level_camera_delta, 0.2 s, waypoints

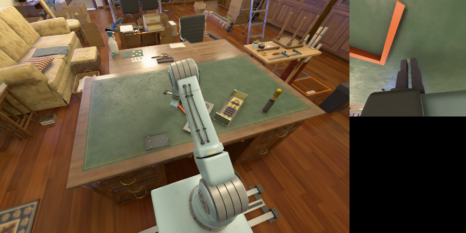R 11 707 687, -6 100 0, -34 -2 -94, 6. Base. Camera 1524, 0 76 65, 100 0 0

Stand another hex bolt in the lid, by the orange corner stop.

R513500537495510485494 B500500500
